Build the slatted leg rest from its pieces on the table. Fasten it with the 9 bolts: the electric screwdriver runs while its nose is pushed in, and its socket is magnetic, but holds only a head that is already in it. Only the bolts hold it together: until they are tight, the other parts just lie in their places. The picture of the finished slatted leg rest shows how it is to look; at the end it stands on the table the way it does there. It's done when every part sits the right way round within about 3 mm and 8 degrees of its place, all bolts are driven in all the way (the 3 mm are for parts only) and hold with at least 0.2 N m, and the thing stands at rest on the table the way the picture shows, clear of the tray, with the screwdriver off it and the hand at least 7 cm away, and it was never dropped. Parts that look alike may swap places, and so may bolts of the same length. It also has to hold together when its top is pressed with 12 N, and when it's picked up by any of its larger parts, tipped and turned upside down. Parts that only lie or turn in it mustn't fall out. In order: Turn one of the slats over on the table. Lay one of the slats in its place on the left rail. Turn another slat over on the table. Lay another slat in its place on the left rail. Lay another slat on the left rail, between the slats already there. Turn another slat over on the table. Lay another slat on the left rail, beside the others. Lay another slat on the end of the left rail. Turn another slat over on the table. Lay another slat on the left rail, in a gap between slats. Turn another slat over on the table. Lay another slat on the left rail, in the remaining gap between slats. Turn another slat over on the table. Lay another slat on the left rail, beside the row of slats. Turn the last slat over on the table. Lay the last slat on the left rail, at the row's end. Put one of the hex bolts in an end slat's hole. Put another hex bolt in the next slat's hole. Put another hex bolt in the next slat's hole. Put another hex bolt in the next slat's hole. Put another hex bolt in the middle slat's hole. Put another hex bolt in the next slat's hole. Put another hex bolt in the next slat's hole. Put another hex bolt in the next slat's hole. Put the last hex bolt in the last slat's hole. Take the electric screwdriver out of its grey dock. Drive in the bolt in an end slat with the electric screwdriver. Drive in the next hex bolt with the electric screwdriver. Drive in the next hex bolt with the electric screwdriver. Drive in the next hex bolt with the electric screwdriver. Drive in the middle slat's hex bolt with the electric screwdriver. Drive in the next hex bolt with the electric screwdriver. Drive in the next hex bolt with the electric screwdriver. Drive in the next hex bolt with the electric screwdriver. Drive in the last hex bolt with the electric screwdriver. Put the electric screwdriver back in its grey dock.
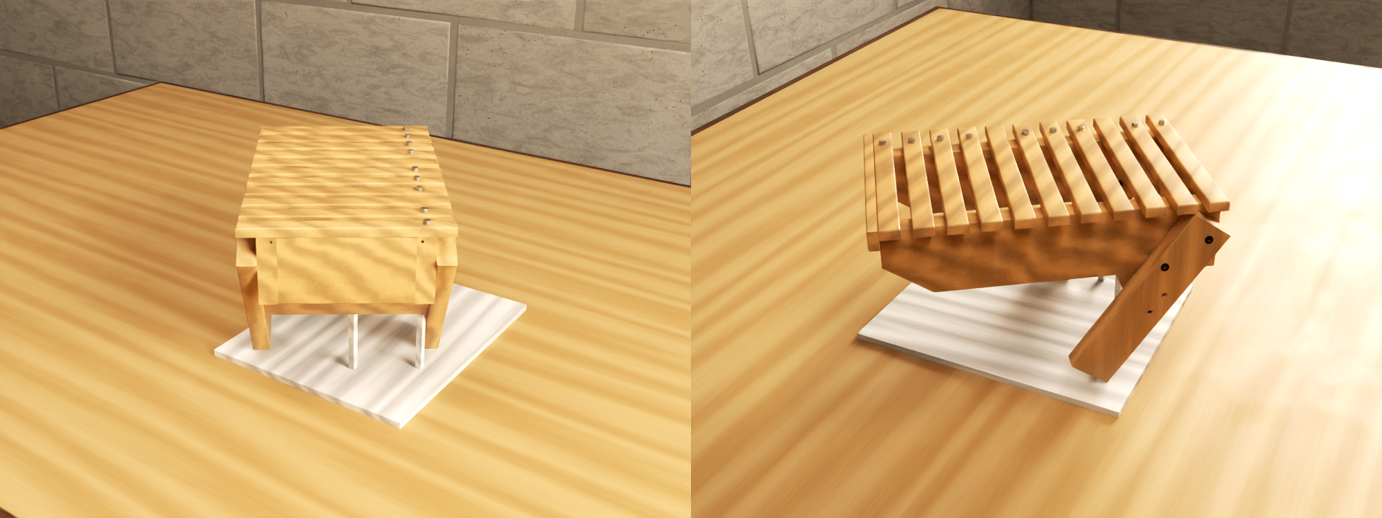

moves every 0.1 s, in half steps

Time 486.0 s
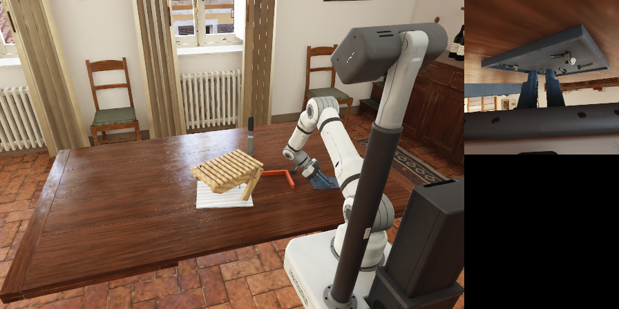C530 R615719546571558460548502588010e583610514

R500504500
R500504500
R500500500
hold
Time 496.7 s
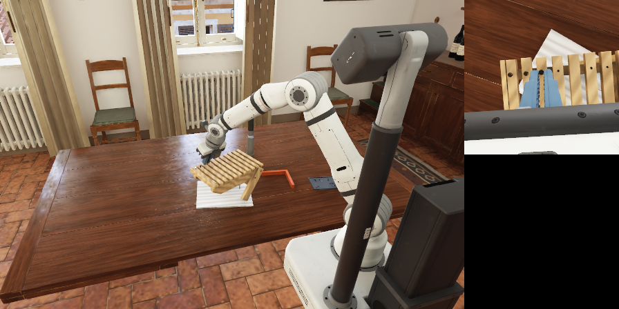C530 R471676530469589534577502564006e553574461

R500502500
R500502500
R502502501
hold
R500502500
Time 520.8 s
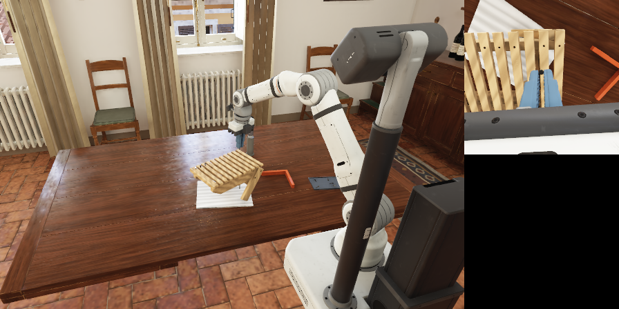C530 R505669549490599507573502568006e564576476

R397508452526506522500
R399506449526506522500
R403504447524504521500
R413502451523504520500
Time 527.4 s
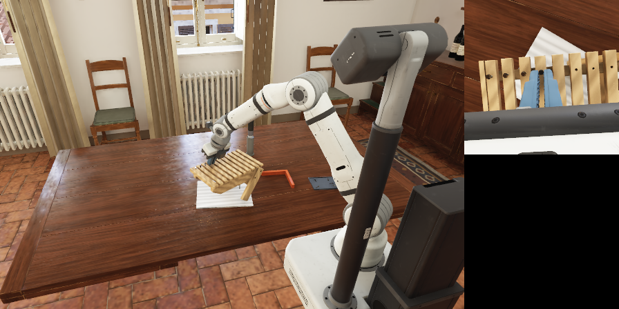C530 R476679534470590533577502564006e554574464

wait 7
R500500500500500500515
R500500500500500500506
hold
hold
hold
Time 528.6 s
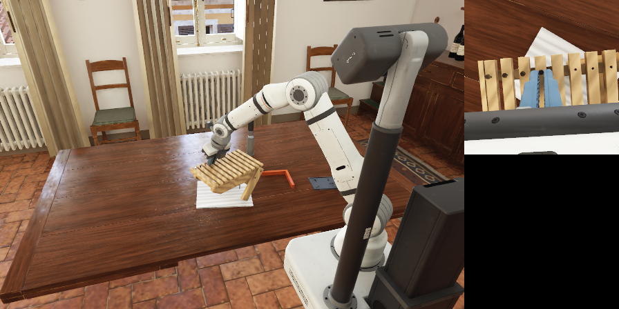C530 R477679534470590533577502564008e554574464

hold
hold
hold
hold
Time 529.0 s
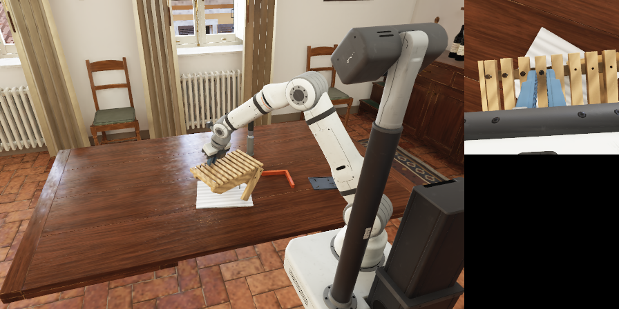C530 R477679534470590533577502564012e554574464

hold
hold
hold
hold
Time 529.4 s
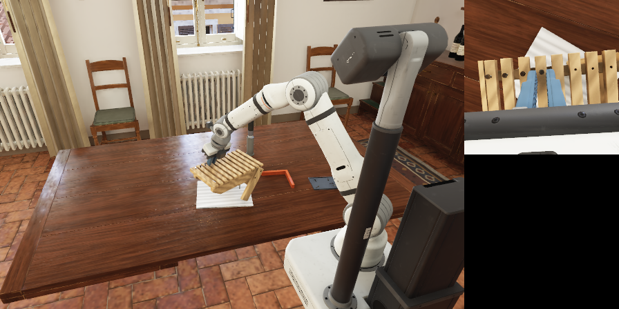C530 R477679534470590533577502564012e554574464

hold
hold
hold
hold
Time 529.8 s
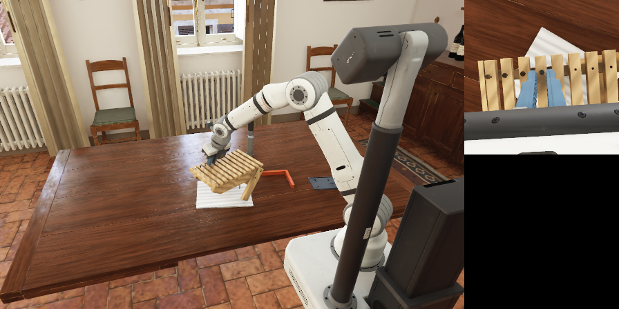C530 R477679534470590533577502564012e554574464

hold
hold
hold
hold
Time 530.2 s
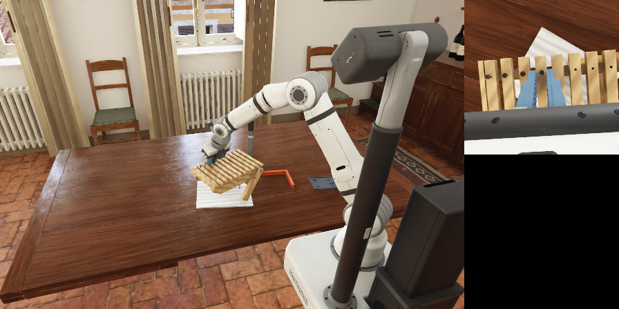C530 R477679534470590533577502564012e554574464

hold
hold
hold
hold
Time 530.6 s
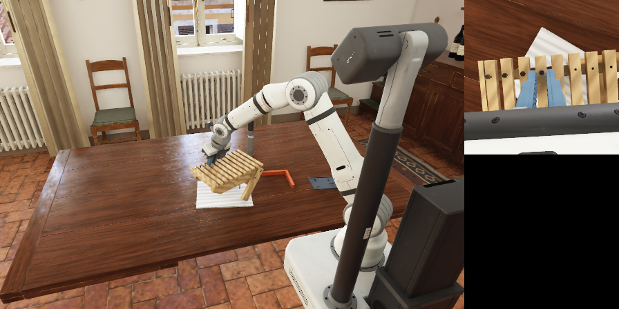C530 R477679534470590533577502564012e554574464

hold
hold
R500494500
R500482500
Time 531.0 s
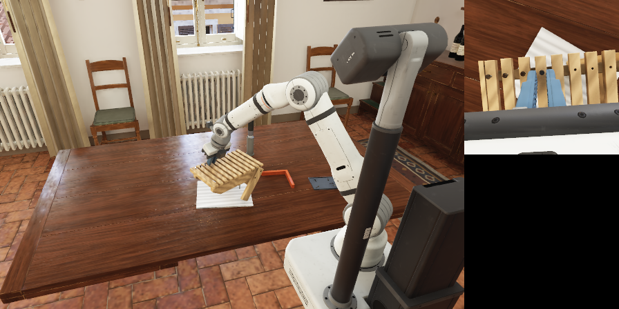C530 R477678534470590533577502564012e554574464

R511472505498504499503
R534468514492512494500
R557474526487520491500
R572484532483526489500
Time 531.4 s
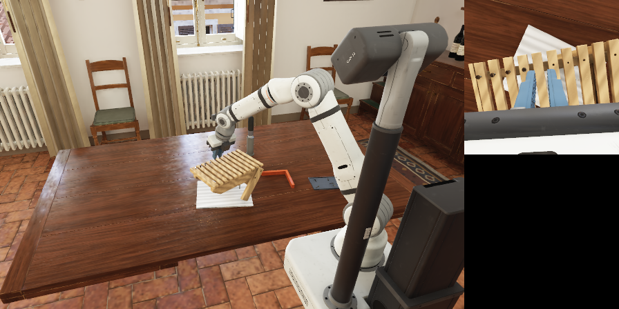C530 R485673538478593529583502556015e557572464

R581496533480528487495
R584498533477528487500
R582498532478530490500
R580498528477530492500
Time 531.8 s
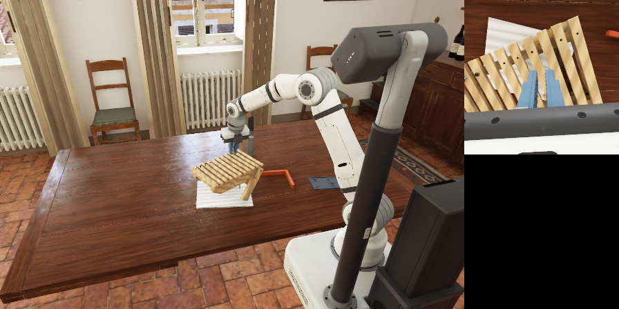C530 R503672545490598517593503536010e562573469

R578498524477530492500
R576496520477528492500
R575496517477528494500
R579498515476530496500
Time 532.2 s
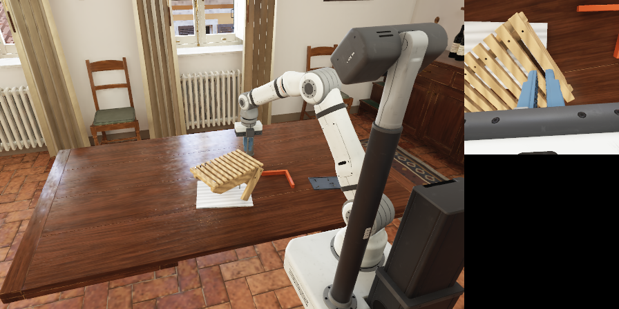C530 R519672549497600501599503515010e566574475

R580500513475530498500
R579498512477528499500
R575498510477528499500
R575498510476530500500
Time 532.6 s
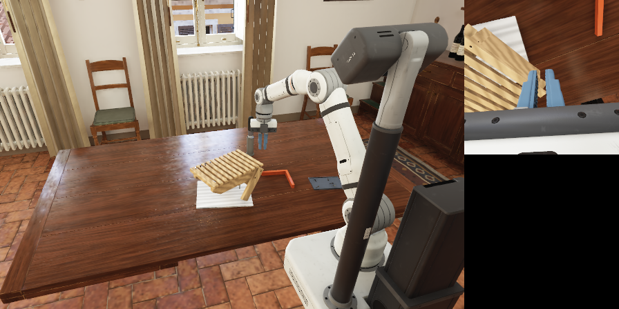C530 R536672551496599484600503493010e573576482

R575500507474530502500
R574500502476528503500
R573502499478528504500
R575504500477528506500
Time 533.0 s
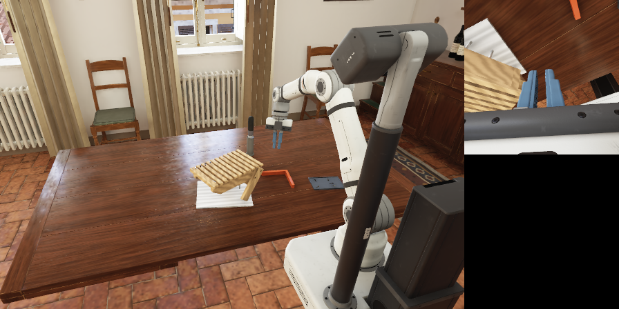C530 R551672552488594469596503472010e581578488

R577510501477530509500
R572516500477530509500
R568522495479528510500
R569528491479528510500
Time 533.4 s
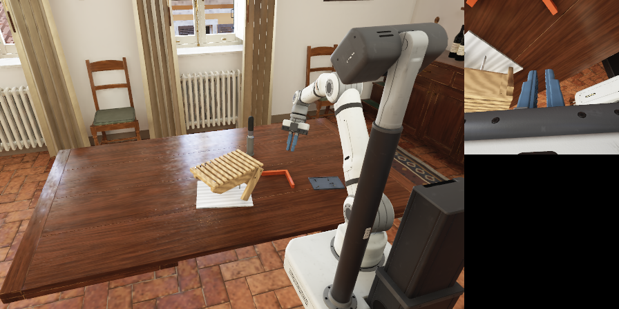C530 R567676551474587458587503451010e590581493

R570536489479528513500
R569542491479530513500
R569552494481530514500
R569564491482528517500
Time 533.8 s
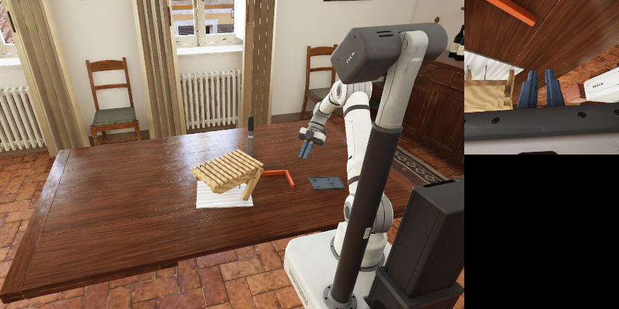C530 R581686550456577454574503433010e602587500

R567574487483528518500
R561578488483528518500
R560576490486528517500
R558576489487528515500
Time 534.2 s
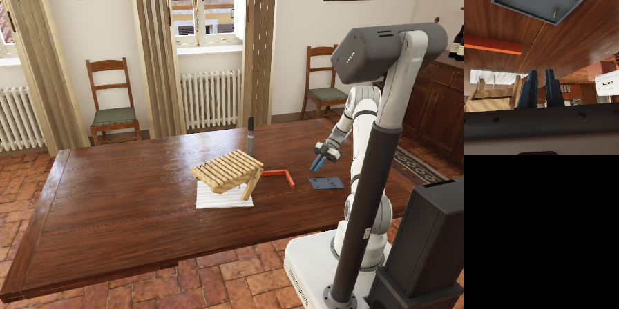C530 R594702547437564457558503419010e616598507

R549570488488524514500
R534560489493516510500
R519548493498508506500
R507534497
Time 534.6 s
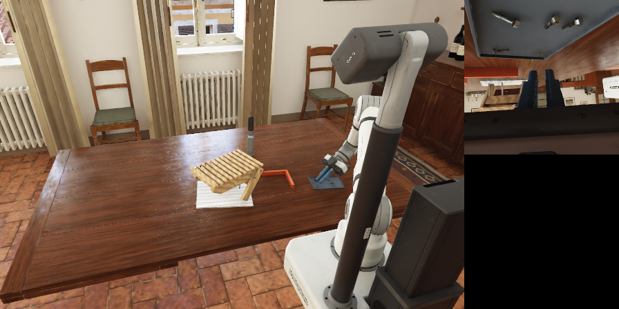C530 R601714546428557461550503413010e625608511

R500520500
hold
hold
R500500500
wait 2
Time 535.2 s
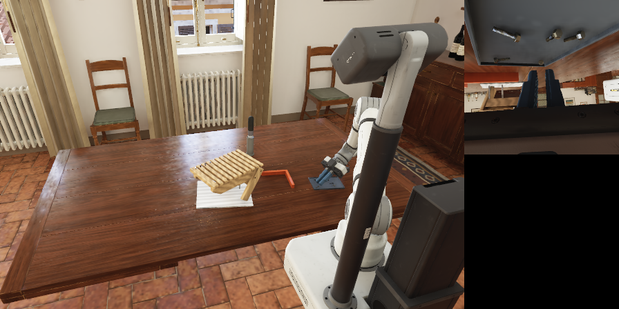C530 R601716546428558461550503413010e626610512

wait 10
R498502499
R498506499500498500500
R498510499
R500510500
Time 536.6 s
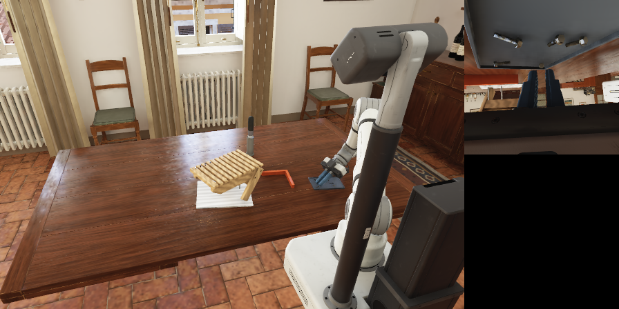C530 R600717546429558460550503414010e625611512

R503510499
R502508501
R500506500
R498504499
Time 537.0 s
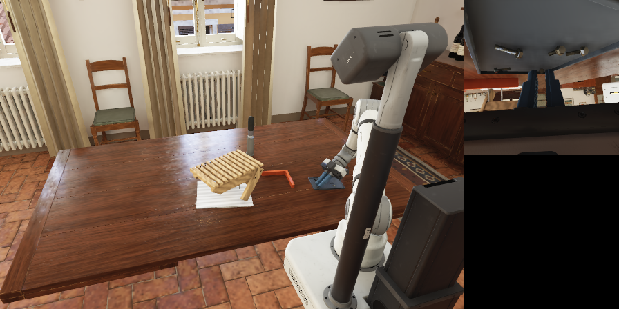C530 R600719546429558460550503414010e626612513

R498504499
R500504500
R501504498
R500500500
R500500500
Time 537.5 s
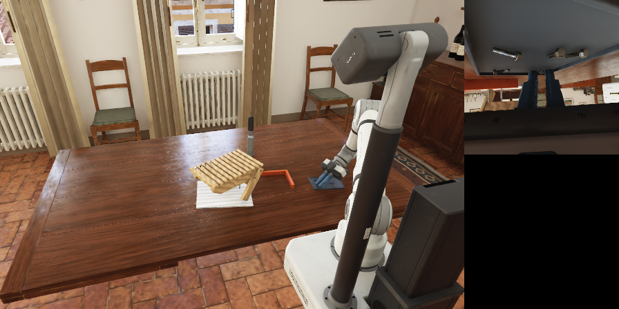C530 R600719546429558460550503414010e626612513

hold
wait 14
R500500500500500500490
hold
hold
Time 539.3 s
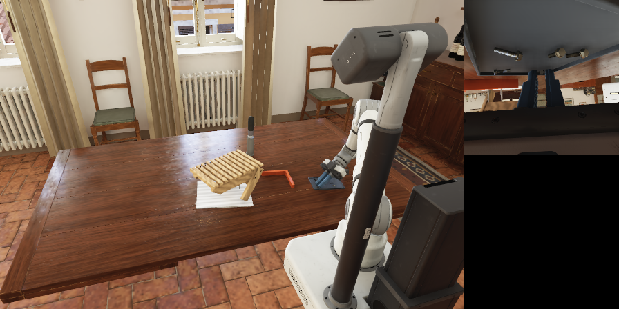C530 R600719546429558460550503414007e626612513

hold
hold
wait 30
R500494500
R498482499
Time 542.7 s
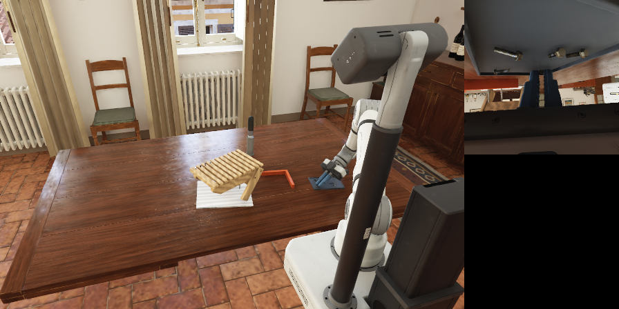C530 R600719546429558460550503414006e626612513

R494464501501498498500
R484442506503490495500
R469426510505482489500
R453416512511476483500
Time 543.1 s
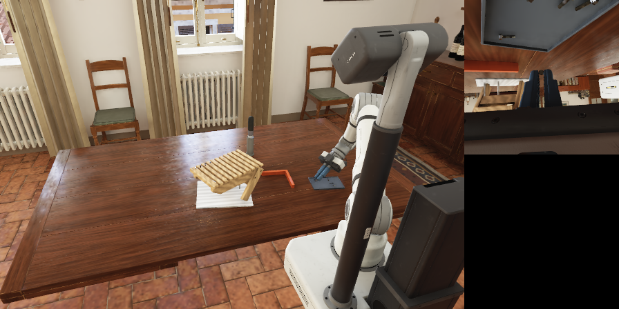C530 R597708547434562457556503417006e621604510

R444414511514474483500
R443412512516474484500
R446412516516472484500
R444414518517472482500
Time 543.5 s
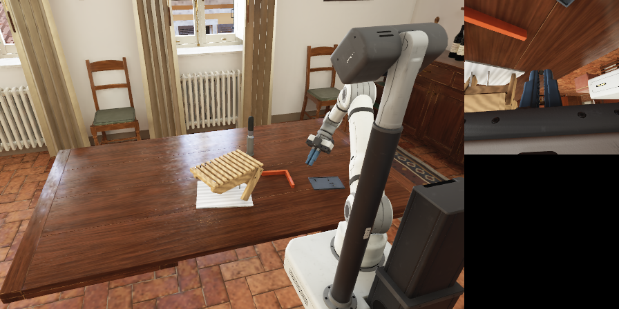C530 R586689550451574454572503430006e607590503

R442420514518472483500
R442434511519472486500
R438448509521470487500
R434458508521470487500
